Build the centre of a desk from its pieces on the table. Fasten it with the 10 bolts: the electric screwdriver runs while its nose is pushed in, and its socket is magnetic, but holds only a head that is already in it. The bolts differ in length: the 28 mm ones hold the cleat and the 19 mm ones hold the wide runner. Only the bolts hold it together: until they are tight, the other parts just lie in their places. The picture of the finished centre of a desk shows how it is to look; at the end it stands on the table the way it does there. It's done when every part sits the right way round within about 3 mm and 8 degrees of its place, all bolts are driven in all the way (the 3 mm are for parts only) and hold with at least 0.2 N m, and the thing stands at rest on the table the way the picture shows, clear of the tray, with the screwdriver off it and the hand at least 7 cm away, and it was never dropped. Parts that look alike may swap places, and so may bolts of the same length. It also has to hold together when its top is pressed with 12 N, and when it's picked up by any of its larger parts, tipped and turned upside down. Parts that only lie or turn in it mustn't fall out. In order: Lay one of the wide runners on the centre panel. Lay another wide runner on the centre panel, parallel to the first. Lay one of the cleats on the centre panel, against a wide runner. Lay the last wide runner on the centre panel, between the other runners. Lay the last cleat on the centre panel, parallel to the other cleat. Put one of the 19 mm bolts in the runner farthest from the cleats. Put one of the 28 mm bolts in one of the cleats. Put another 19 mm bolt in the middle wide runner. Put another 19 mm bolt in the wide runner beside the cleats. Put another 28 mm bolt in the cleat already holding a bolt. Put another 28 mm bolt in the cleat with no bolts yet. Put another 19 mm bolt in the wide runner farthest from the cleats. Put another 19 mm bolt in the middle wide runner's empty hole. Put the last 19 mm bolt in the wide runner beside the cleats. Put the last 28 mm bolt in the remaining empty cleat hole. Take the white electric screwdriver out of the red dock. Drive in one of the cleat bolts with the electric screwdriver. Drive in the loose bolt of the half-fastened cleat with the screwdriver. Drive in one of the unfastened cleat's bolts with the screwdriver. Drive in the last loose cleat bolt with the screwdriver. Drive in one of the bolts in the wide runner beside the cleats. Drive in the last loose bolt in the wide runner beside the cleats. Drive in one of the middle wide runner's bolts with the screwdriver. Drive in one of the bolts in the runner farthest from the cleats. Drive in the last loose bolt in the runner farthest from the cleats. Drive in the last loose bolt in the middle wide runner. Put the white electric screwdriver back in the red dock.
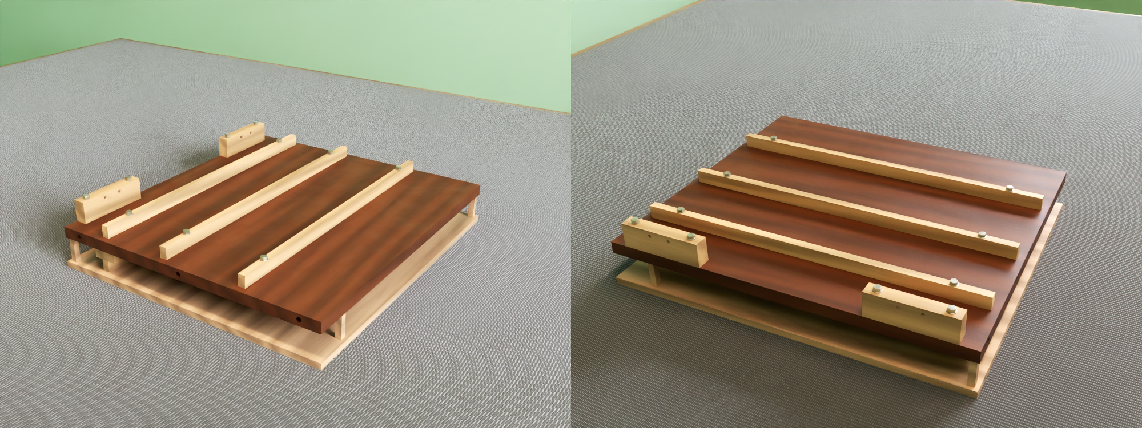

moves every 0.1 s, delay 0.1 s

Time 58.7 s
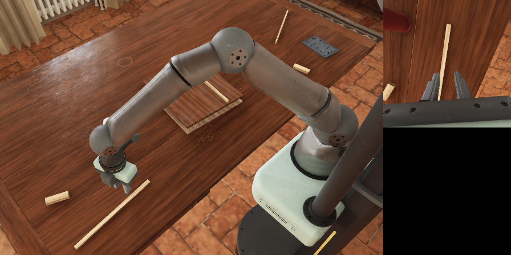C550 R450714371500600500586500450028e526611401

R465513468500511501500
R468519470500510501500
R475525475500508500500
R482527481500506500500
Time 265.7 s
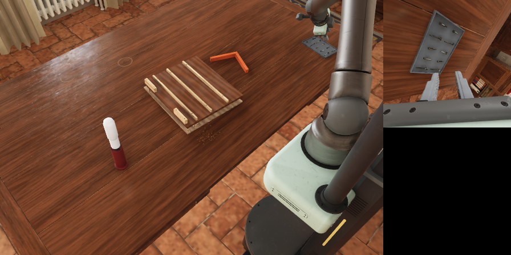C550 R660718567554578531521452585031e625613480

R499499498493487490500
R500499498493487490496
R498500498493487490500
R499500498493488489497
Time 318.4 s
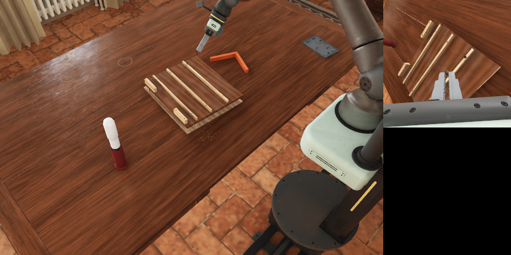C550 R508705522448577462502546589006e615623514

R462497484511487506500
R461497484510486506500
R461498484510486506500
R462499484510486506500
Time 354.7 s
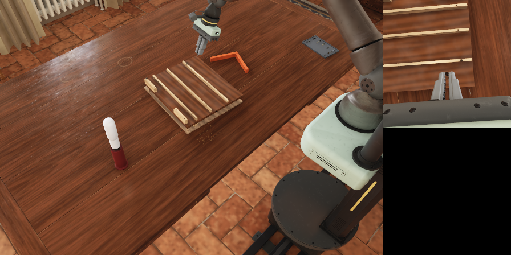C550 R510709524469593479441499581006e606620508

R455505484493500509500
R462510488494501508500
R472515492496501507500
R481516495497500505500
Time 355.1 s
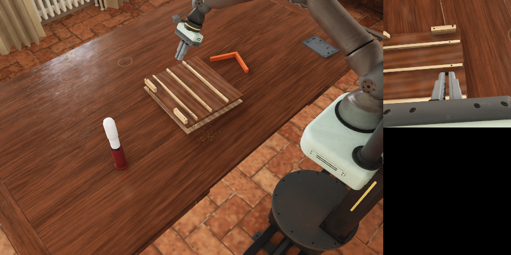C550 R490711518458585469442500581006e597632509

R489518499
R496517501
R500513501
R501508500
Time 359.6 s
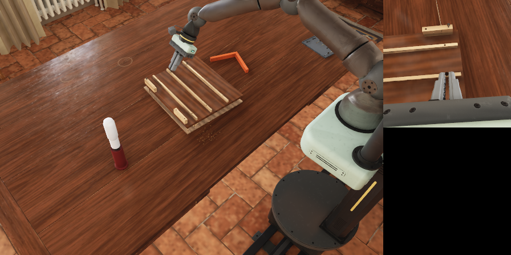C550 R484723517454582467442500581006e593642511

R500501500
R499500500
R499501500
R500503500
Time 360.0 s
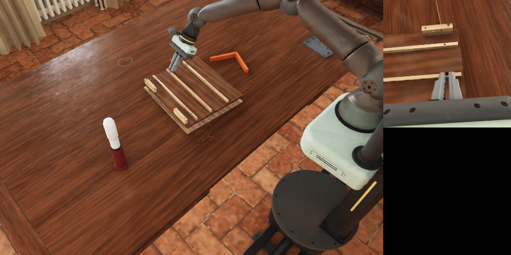C550 R484723517454582467442500581006e592643511

R500504500
R500504500
R500504500
R501504500
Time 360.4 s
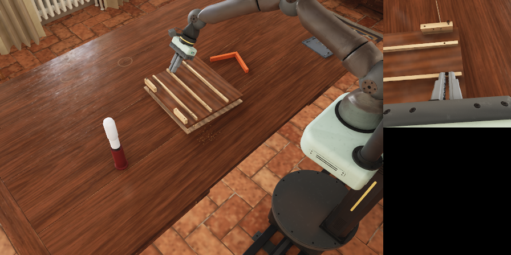C550 R484725517454582467442500581006e592644511

hold
hold
hold
hold
hold
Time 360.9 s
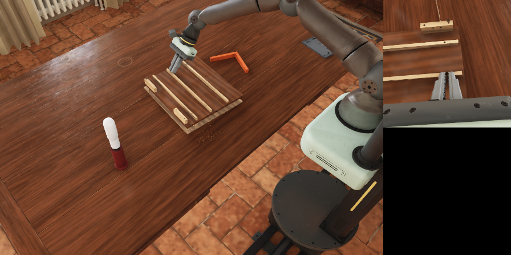C550 R485726517454582467442499581006e592644511

hold
hold
hold
R500501500500500500514
R500501500500500500505
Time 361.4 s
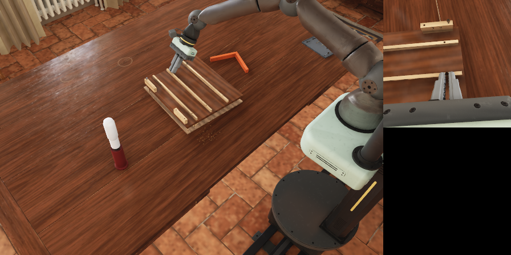C550 R485726517454582467442499581006e592644511

hold
hold
R500499500
R501497501
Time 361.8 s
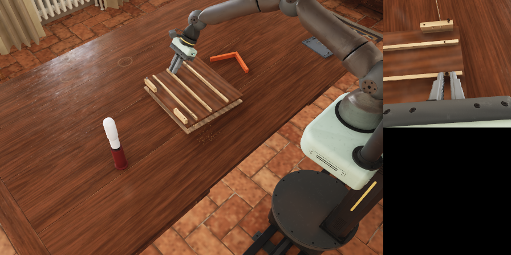C550 R485726517454582467442500581011e592644511

R502494501
R502490502
R501486502
R501479501
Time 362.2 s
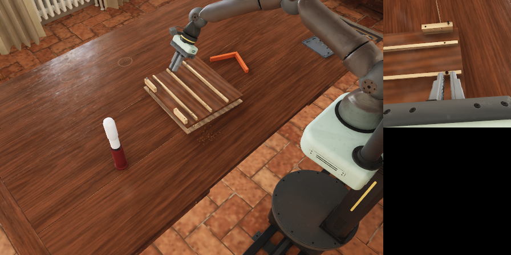C550 R485723518454582467442499581011e593643511

R502476501
R502480501
R501486501
R500493501
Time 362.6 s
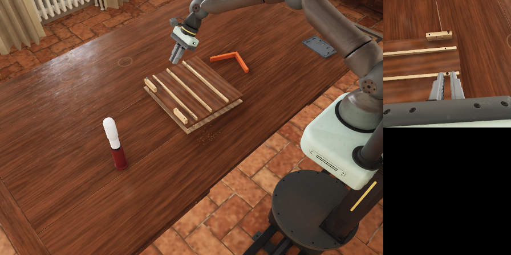C550 R486714518454582467442499581011e595637510

hold
hold
hold
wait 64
R503500501
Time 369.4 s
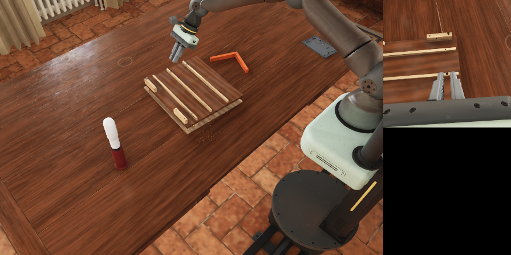C550 R486712518454582467442499581011e595637510

R511498503501500498500
R520496506503500496505
R530495509505500494500
R539495512506500493503e522475501
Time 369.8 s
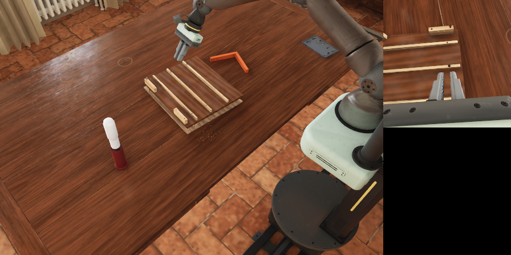C550 R493711520457585470442499581017e598633510

R546495513506500492500
R550497513507499491500
R552500513508499490500
R553503513507500490500
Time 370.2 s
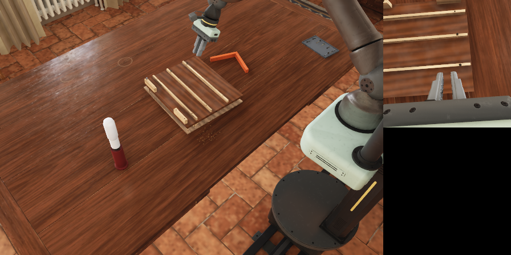C550 R513710525468593479441498581014e609620510

R552502515507500490500
R551501516507499490504
R550502515507499490500
R551503516508500490497
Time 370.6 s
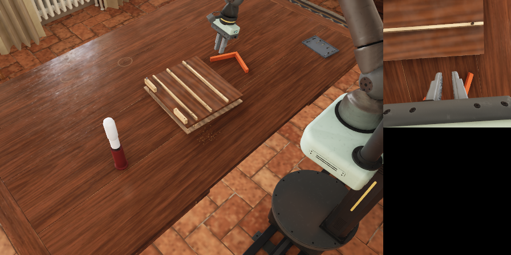C550 R537711532482598490441498580018e617609505

R551504516508499490500
R551504516507499490500
R551503518507500490500
R551501518508500491500
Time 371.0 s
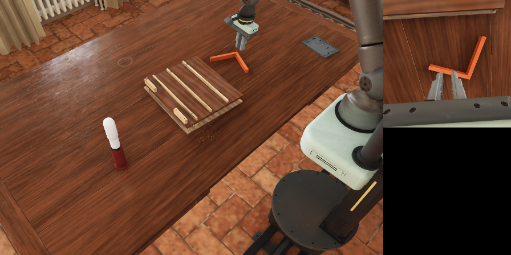C550 R563713540499600502440498580015e625600499

R552501517508500491500
R552501516507499490505
R550502517507499490500
R551503517508500490500e507494495
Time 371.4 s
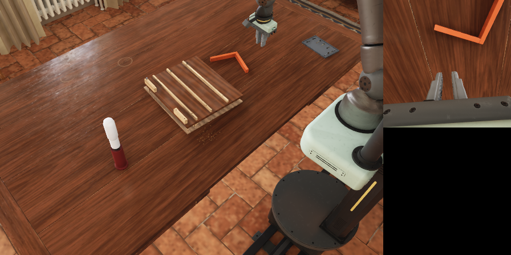C550 R583713546511599512439497579020e628596495

R553503517508500490497
R553503516507500490500
R551501515507500490500
R550500516508499490500
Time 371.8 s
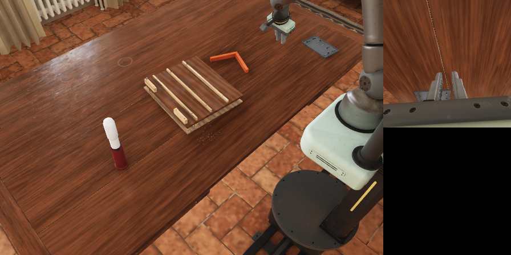C550 R607714553526594523438498579017e631593493

R551499516508499490500
R551499515507500490500
R552500515507500490505
R552502515508500491500
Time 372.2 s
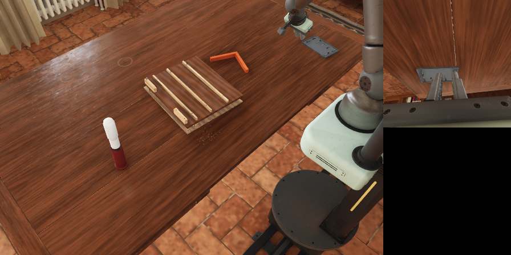C550 R630714560539586533437498578017e632592491

R551504514508500491500
R548507514507500491497e500509512
R546512514507500491500
R543517513506500491500
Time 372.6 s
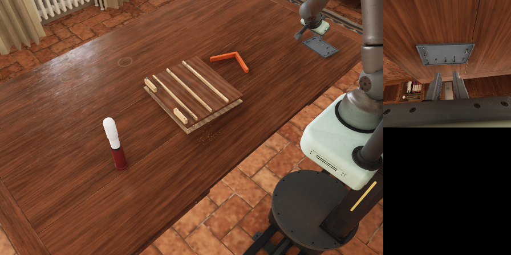C550 R653717566550576542437499578019e632594494

R535522511505499493500
R528524509504500495500
R518523504503500497500
R509519501502500498500
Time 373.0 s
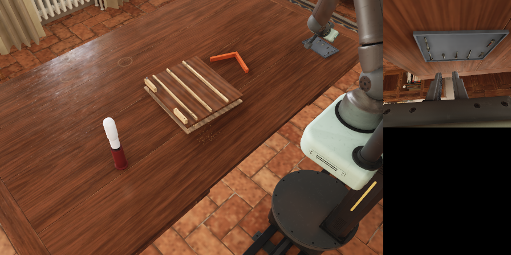C550 R668726570557567547437500578019e632603505

R503514499
R500510500
hold
R500501500
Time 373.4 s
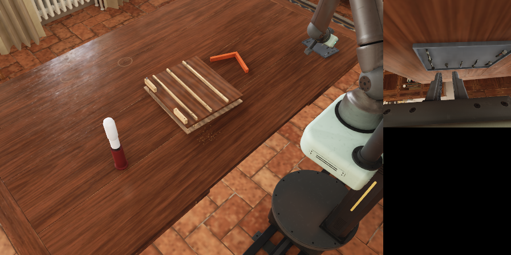C550 R669732570558566548437500578019e631608510

hold
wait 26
R499502500500500500495
R498505500
R498507500
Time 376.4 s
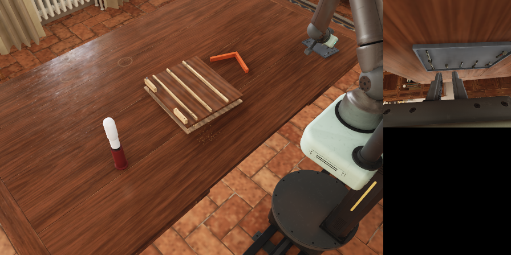C550 R669733570558566548437499578014e631609510

R499506500
R500505500
R500505500
R500504499
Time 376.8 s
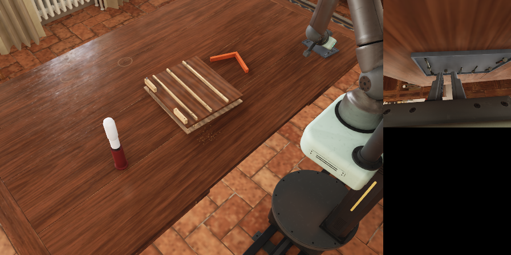C550 R668735570558566548437499578014e630611512

R500502500
R501501500
hold
hold
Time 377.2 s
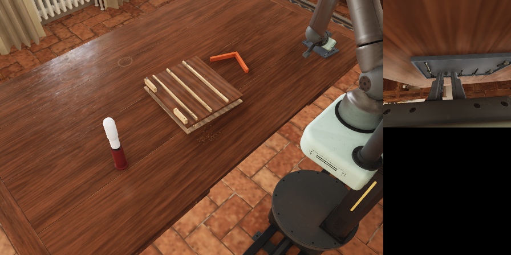C550 R668736570558566548437499578014e630612512

R500500500500500500486
hold
hold
hold
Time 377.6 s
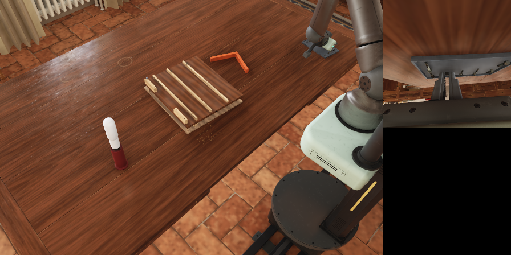C550 R669736570558566548437499578006e630612512

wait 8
R500499500
R500495500
R500490500
R500483500
R500481500e506485489
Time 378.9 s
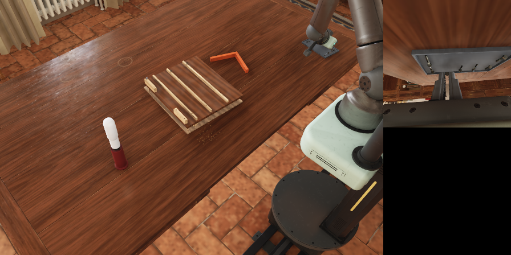C550 R669732570558566548437499578006e631608509

R500486501
R500493501
hold
R500499500
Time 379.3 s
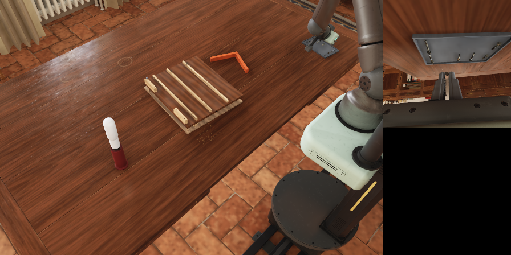C550 R668728570558566548437499578006e632605507

hold
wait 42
R499499499
R493496497499500501500
R484492495498500502500
